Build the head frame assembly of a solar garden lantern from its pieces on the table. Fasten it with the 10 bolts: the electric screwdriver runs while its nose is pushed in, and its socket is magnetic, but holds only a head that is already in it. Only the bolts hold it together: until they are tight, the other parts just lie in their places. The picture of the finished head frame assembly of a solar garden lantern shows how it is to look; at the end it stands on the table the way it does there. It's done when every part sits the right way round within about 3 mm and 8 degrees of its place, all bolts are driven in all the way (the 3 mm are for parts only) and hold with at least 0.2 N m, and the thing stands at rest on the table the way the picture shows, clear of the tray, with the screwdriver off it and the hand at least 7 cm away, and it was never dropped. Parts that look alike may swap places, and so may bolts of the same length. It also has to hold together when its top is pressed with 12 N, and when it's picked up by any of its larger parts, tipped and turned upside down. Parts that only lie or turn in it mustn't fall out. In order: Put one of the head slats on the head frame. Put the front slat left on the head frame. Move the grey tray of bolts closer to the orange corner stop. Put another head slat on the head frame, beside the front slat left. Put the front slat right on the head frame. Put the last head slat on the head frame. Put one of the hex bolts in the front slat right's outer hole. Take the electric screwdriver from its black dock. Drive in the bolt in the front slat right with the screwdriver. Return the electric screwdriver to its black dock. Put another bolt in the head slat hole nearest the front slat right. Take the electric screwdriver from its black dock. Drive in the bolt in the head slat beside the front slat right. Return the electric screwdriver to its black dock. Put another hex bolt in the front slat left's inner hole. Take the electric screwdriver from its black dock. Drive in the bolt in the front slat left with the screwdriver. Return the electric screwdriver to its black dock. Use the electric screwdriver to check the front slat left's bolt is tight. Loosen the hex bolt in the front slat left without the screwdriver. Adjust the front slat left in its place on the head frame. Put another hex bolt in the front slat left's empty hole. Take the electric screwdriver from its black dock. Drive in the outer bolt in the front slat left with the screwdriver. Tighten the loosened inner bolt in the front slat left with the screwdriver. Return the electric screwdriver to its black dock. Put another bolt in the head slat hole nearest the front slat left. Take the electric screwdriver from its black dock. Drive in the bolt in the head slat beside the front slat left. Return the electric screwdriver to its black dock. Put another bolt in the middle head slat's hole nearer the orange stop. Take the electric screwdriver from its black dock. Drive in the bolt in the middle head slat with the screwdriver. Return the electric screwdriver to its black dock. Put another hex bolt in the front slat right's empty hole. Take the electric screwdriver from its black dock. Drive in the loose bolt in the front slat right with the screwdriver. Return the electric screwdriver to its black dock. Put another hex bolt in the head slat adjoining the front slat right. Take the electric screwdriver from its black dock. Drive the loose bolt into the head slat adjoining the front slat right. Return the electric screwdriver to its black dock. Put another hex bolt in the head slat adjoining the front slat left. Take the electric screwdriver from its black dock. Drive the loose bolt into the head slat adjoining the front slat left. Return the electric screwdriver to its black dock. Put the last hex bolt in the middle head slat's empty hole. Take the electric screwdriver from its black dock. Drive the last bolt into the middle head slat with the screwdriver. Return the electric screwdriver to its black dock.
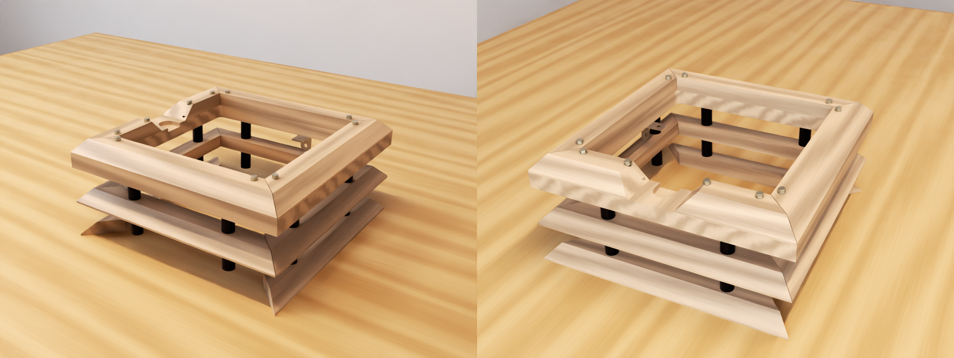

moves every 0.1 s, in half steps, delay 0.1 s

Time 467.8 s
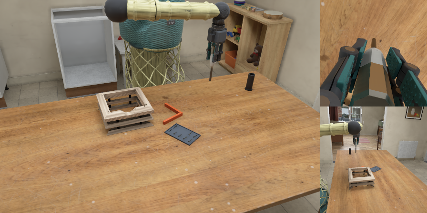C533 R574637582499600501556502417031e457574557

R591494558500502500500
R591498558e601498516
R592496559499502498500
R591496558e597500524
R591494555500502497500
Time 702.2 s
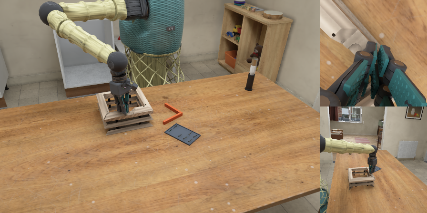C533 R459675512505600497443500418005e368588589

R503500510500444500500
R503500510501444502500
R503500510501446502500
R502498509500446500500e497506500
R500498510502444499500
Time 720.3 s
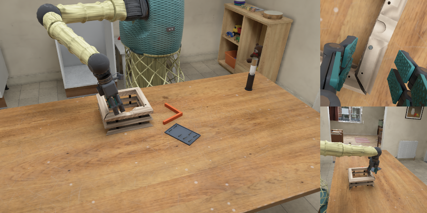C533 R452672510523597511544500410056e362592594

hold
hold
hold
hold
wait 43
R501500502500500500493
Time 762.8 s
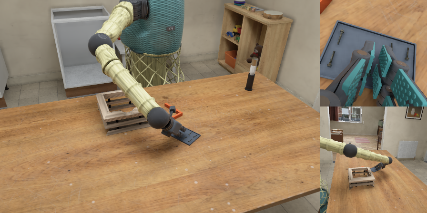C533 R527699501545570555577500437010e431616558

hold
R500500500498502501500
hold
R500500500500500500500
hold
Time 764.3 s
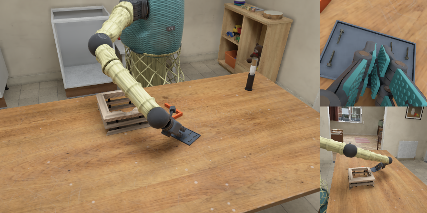C533 R527699501545571555577500436006e431616558

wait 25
R501498502
R500490500
R500474500
R498456501
R497440503498500501500
R493424503494500502500
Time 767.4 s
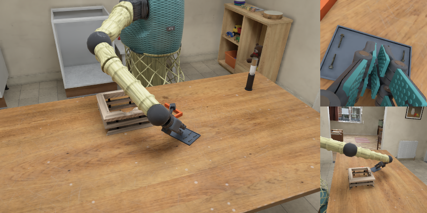C533 R527695501545571555577500436006e429613558

R481416508488498502500e449450510
R462416513480496504500
R444430517471494508500
R434452520465492511500
R427470521460490511500
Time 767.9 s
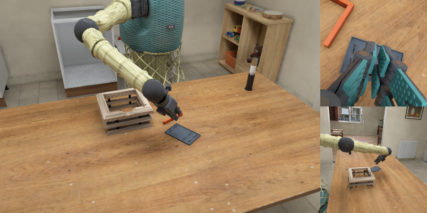C533 R519675504541580544579494438006e413598562

R423484519459490513500e409466543
R420492519459490516500
R418498520460490517500
R421494520460490517500
R418498523460488517500
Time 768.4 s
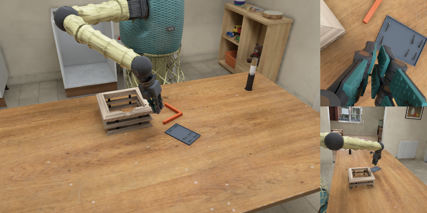C533 R498671508527595513585482451006e389588573

R420496521460488520500e422502553
R421496520461490521500
R423494519461490521500
R424496520461488521500
R422494522462488523500
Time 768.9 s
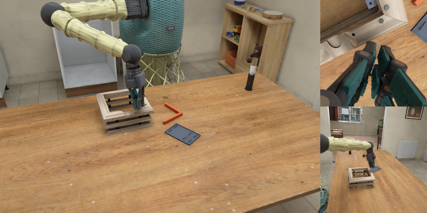C533 R476670514511597478592482466006e369588588

R422494522465490523500
R427494521466492522500
R435496519468494521500
R444500517472494520500
R453504515478496518500
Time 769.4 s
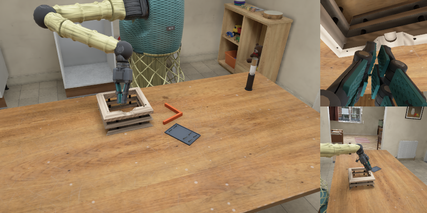C533 R456668519497585448598492480006e353596603

R466512512484498513500
R479524506491498508500
R490528503
R496520501498500501500
R500510500498500501500
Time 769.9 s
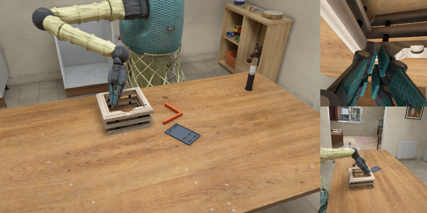C533 R448673522490577437599499483006e348600609

R501504502
hold
hold
hold
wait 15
R499498496
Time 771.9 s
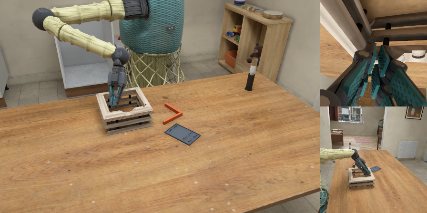C533 R448674522490577437599499483006e348600609

R498498491
R500500490
R500500490
R500500490
R498500491
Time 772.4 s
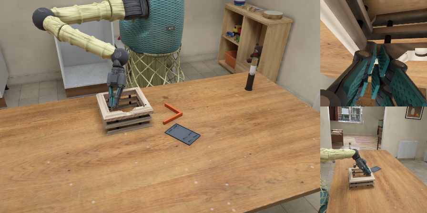C533 R447674519490577437599499483006e349600608

R498500491
R501500492
R502502493
R499504496
R499504498
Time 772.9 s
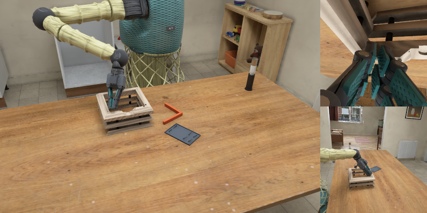C533 R447675517490577437599499483006e350599607

R500504500
R503504500
R503506500
R501498502
R500496500
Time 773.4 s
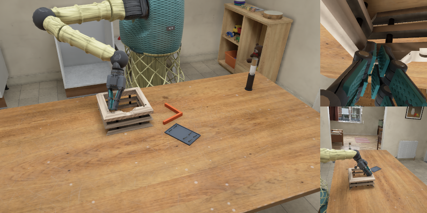C533 R447676517490577437599499483006e350599607

hold
hold
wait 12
R501498502
R501496502
hold
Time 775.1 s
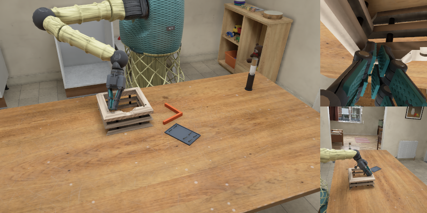C533 R447676517490577437599499483006e350599607

R500496503
R500500503
R501502502
R501504502
R501504502
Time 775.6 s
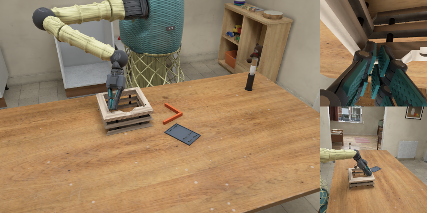C533 R447675517490577437599499483006e350599607

hold
hold
R500500500
R500502500
R501504502
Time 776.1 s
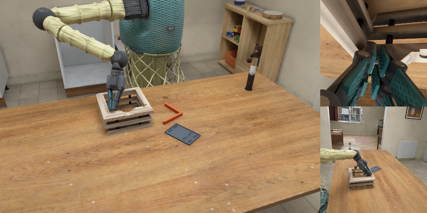C533 R447676517490577437599499483006e350599607

hold
hold
R500500500
hold
hold
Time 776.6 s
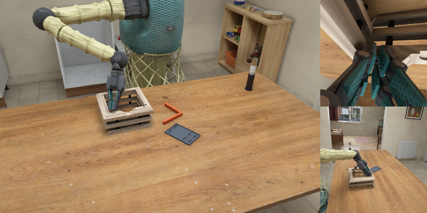C533 R447677517490577437599499483006e350599607

R501498502
hold
hold
hold
hold
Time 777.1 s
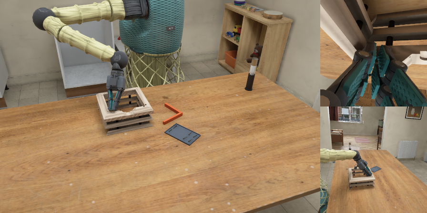C533 R447677517490577437599499483006e350599607

R500498500500500500505
hold
hold
hold
hold
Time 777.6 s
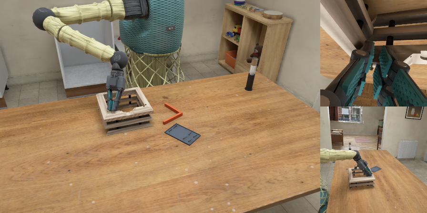C533 R447677517490577437599499483012e350599607

hold
hold
hold
hold
hold
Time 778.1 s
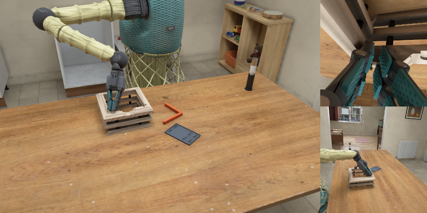C533 R447677517490577437599499483012e350599607

hold
hold
hold
hold
hold
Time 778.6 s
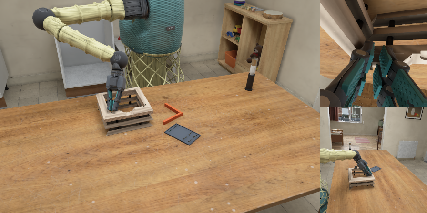C533 R447677517490577437599499483012e350599607

hold
hold
hold
hold
hold
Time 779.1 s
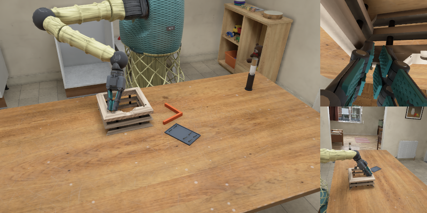C533 R447677517490577437599499483012e350599607

hold
hold
hold
hold
hold
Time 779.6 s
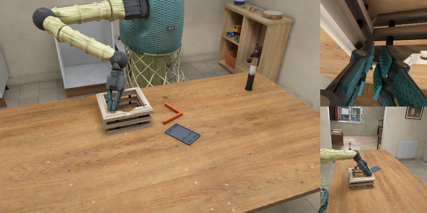C533 R447677517490577437599499483012e350599607

hold
hold
hold
hold
hold
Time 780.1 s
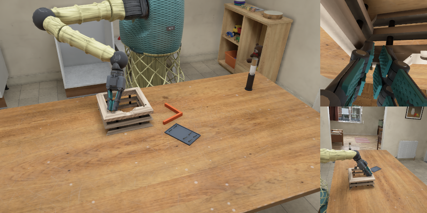C533 R447677517490577437599499483012e350599607

hold
hold
hold
hold
hold
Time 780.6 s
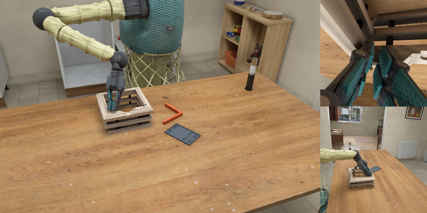C533 R447677517490577437599499483012e350599607

hold
hold
hold
hold
hold
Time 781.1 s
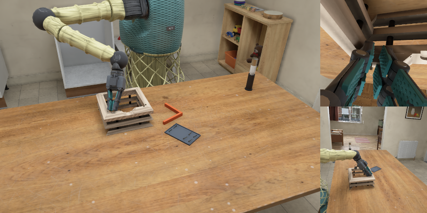C533 R447677517490577437599499483012e350599607

hold
hold
hold
hold
hold
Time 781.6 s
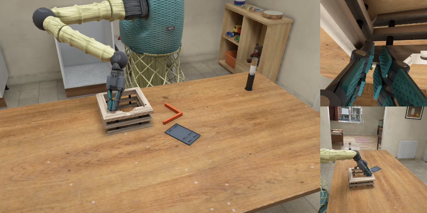C533 R447677517490577437599499483012e350599607

hold
hold
hold
hold
hold
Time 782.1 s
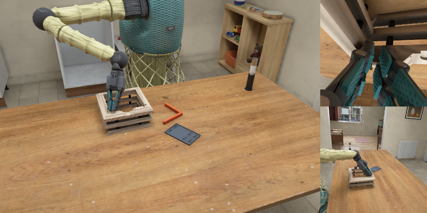C533 R447677517490577437599499483012e350599607

hold
hold
hold
hold
hold
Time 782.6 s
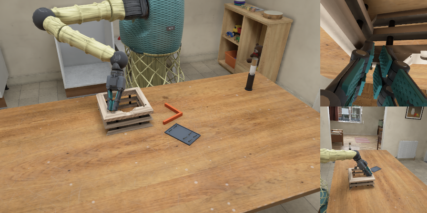C533 R447677517490577437599499483012e350599607

hold
hold
hold
hold
hold
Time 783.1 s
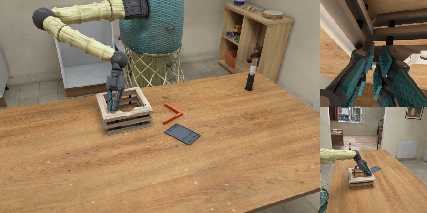C533 R447677517490577437599499483012e350599607

hold
hold
hold
hold
hold
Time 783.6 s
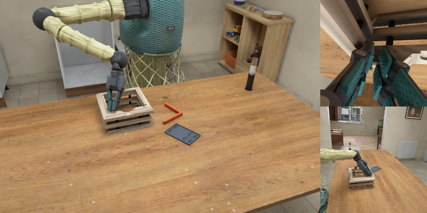C533 R447677517490577437599499483012e350599607

hold
hold
hold
hold
hold
